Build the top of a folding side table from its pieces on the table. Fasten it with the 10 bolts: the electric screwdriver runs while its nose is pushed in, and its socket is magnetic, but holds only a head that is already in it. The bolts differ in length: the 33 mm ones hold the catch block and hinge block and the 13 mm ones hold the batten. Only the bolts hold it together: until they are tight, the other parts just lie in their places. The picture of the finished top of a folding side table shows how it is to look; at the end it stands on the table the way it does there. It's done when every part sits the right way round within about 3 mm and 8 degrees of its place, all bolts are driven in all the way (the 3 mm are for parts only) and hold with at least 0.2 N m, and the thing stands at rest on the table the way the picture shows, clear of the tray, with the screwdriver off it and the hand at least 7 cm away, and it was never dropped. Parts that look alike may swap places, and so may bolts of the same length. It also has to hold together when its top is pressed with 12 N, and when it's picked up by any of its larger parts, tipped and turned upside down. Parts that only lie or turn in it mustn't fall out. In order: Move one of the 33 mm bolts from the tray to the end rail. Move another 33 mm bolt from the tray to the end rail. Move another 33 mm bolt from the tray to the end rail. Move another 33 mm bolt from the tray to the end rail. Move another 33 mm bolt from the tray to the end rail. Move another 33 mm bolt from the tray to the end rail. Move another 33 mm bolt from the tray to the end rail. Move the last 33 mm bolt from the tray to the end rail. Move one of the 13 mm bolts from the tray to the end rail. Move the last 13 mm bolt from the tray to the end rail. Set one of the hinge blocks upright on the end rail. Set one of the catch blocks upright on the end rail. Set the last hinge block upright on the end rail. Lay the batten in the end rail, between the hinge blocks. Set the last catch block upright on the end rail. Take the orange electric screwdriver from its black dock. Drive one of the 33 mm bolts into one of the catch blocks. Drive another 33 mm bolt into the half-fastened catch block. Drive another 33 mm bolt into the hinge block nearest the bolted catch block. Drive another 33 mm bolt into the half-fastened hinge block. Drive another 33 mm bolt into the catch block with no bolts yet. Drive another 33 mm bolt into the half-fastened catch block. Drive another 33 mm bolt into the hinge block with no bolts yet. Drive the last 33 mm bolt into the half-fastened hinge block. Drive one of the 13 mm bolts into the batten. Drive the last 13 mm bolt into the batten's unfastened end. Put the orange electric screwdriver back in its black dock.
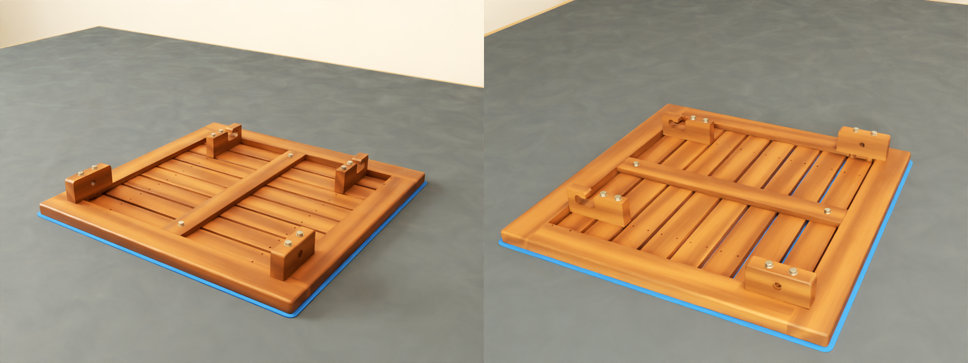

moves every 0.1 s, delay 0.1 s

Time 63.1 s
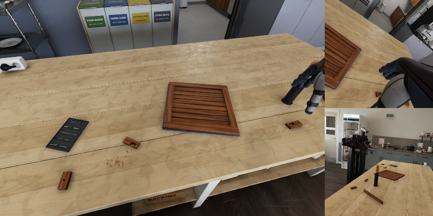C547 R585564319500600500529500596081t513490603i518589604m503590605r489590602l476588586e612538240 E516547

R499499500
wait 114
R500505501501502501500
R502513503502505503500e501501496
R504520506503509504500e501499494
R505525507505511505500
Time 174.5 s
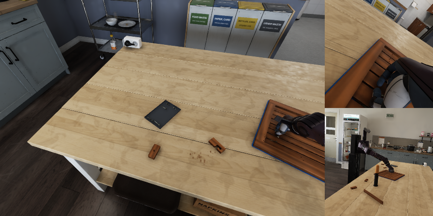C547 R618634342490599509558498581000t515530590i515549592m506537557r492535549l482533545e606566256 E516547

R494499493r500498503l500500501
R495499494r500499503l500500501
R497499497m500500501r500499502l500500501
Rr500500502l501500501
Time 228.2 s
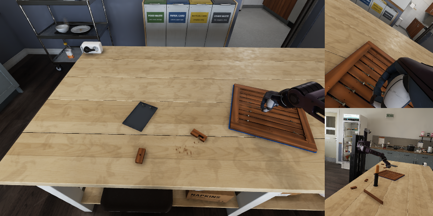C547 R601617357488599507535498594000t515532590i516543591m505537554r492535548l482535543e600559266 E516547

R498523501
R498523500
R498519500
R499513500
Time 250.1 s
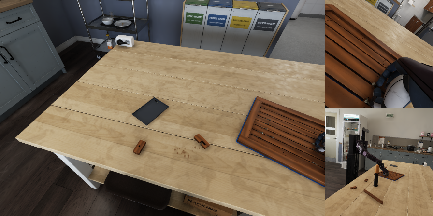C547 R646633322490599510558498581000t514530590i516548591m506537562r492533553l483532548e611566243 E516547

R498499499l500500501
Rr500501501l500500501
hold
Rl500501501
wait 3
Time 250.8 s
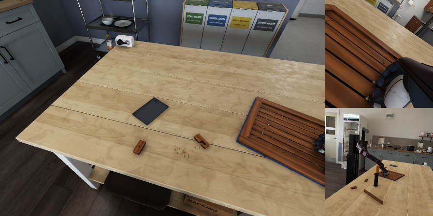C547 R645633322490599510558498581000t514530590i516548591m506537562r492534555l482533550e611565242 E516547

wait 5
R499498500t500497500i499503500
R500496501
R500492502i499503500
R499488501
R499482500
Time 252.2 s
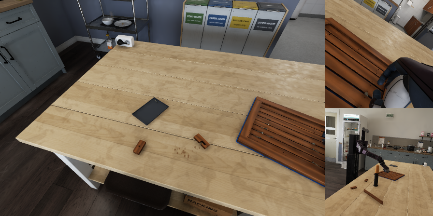C547 R644621324489599511560498580004t514527590i515552592m506537562r492534555l482533550e612561240 E516547

R467485524505510505500
R464492526506510506500
R464496528507510506500
R465499527507511506500
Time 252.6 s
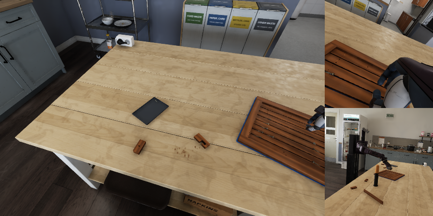C547 R631615335484597521571497571004t514527590i515552592m506537562r492534555l482533550e612557244 E516547

R464503527507511506500
R465506525506510506500
R469506522506509505500
R475505518505508504500
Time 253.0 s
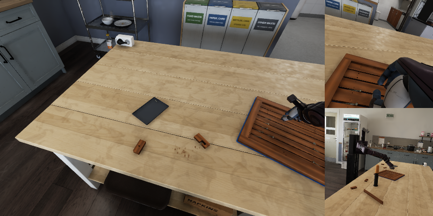C547 R616617347480592532581497559004t514527590i515552592m506537562r492534555l482533550e609561252 E516547

R481504513503506503500e492504513
R487502508502503502500
R493501503
hold
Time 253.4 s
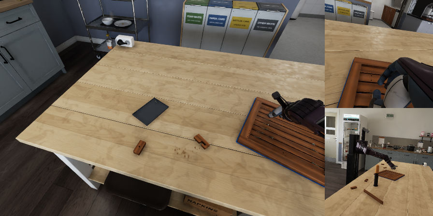C547 R609619352479590538585498553004t514527590i515552592m506537562r492534555l482533550e605564257 E516547

hold
hold
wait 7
B500503502
B499512506
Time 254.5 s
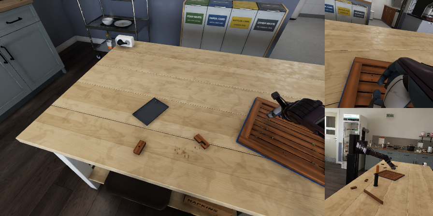C547 R609619352479590538585498553004t514527590i515552592m506537562r492534555l482533550e605564258 E516547

B497524511
B496535517
B495544522
R499499500500501500500 B494553526
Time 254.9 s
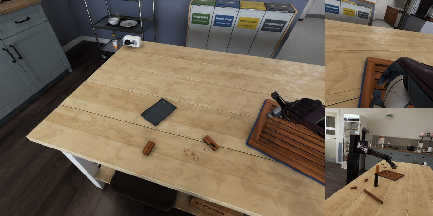C547 R608619353479590538585498553004t514527590i515552592m506537562r492534555l482533550e604564258 E516547

B493559529
B492564532
B491566532
B491564532
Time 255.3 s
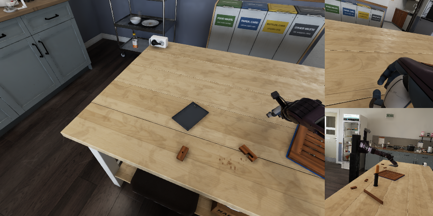C547 R609619353479590538585498552004t514527590i515552592m506537562r492534555l482533550e604564258 E516547

B492561530
B493557528
B494550525
B495541521
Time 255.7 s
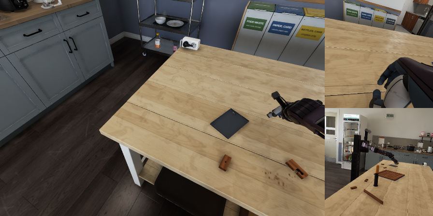C547 R609619352479590538585498552004t514527590i515552592m506537562r492534555l482533550e605564257 E516547

B497532516
B498521510
B499509504
hold
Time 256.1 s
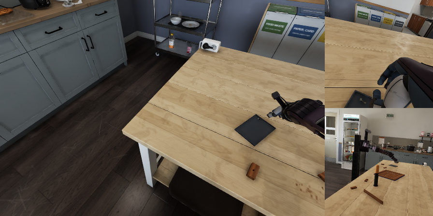C547 R610619352479590538585498552004t514527590i515552592m506537562r492534555l482533550e606564257 E516547

hold
hold
hold
hold
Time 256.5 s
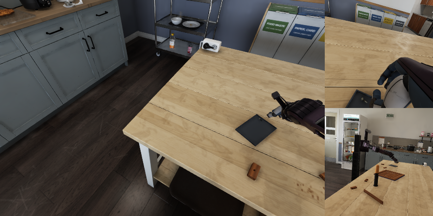C547 R609620352479590538585498552004t514527590i515552592m506537562r492534555l482533550e605564258 E516547

hold
hold
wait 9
R498503500
R497511502500501500500
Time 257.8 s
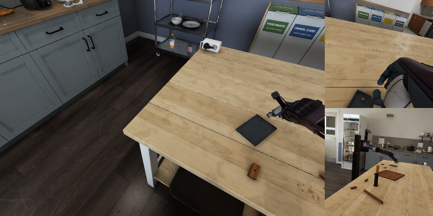C547 R609619352479590538585498552004t514527590i515552592m506537562r492534555l482533550e605564258 E516547

R495519504500503500500
R494523505500503500500
R495522504501503499500
R497518502
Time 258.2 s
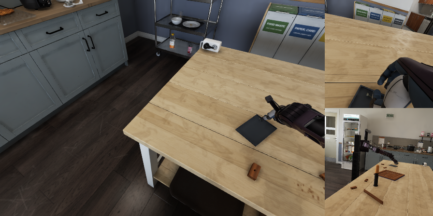C547 R608628354480590539587498549004t514527590i515552592m506537562r492534555l482533550e602570261 E516547

R498512500500501500500
R498508499
R497505498
R497504497
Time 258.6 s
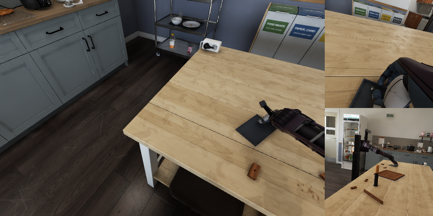C547 R607633355481590539588498548004t514527590i515552592m506537562r492534555l482533550e600572262 E516547

R496503497
R496502498
R497501498
R498501499
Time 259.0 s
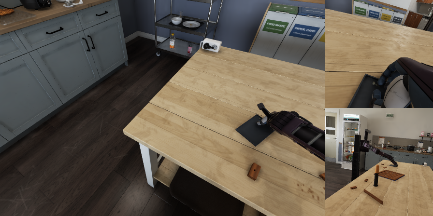C547 R606635354481590539588498548004t514527590i515552591m506537562r492534555l482533550e600573262 E516547

hold
hold
Rt500504500i500497500
Rt500506500i500496500
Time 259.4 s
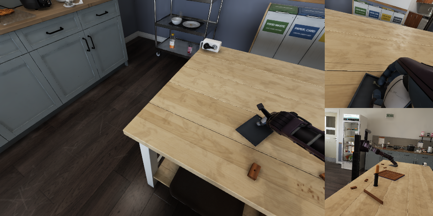C547 R606635354481590539588498548004t514527590i515551591m506537562r492534555l482533550e600573262 E516547

Ri500496500
Ri500496500
Rt500502500i500495500
Rt500502500
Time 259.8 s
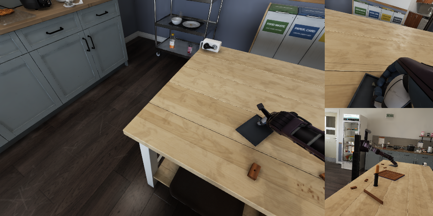C547 R606635354481590539588498548000t514533590i515548591m506537562r492534555l482533550e600573262 E516547

Rt501503500i501495500
R498500500t500500499i500499499
Rt501503498i501497498m500500498r500500498l500500498
Ri501497497m500500497
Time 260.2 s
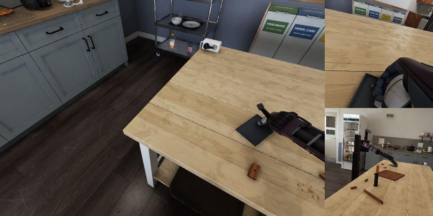C547 R606635354481590539588498548000t514534591i516545592m506537562r492534555l482533550e600573262 E516547

Rt501504498i501496498r500500497l500500498
Rm500500497l500500498
Rr500500498
Rm500500497r500500498l501500498
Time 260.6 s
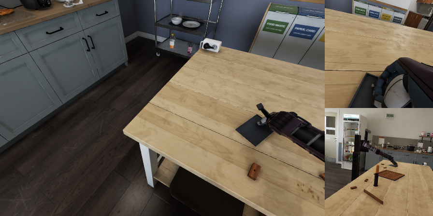C547 R606635354481590539588498548000t515534590i516544592m506537558r492534552l482533547e600573262 E516547

Rr500500498
Rm500500497r500500498l500500498
R499499499r500501498
R499497499l500501499
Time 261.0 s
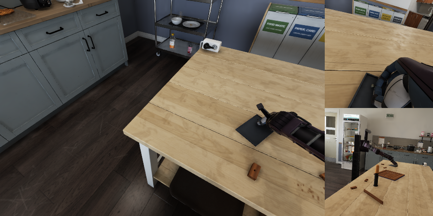C547 R606635354481590539588498548000t515534590i516544592m506537555r492534550l482533545e600573262 E516547

R499495499l500501499
R499492500r499501499
R499489500l500501499
R499484499e504489498
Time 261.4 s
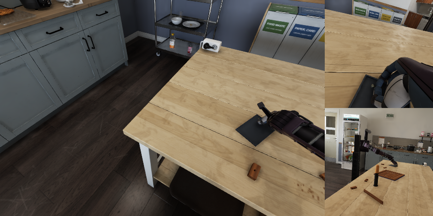C547 R606633354481590539588498548000t515534590i516544592m506537554r491535548l482534544e601573261 E516547

R500477498
R502469497499499499500
R509466493498496498500
R520471484496492496500
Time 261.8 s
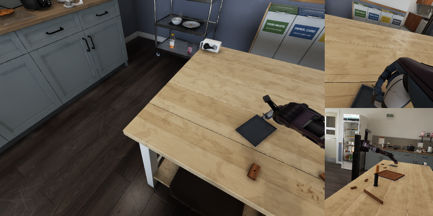C547 R607623353481590538587497549000t515534590i516544592m506537554r491536548l482535544e603568260 E516547

R531479476494489495500i500497498
R536487473493486494500
R538493472492486494500
R538499471492486493500e509490480
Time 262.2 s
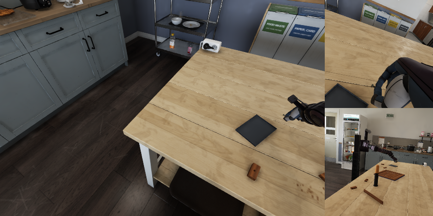C547 R620615343483595527577496563000t515534590i516544591m506537554r491536548l482535544e609561251 E516547

R537502472493486493500
R533504476494488494500
R527505480494490495500
R520505485495492496500
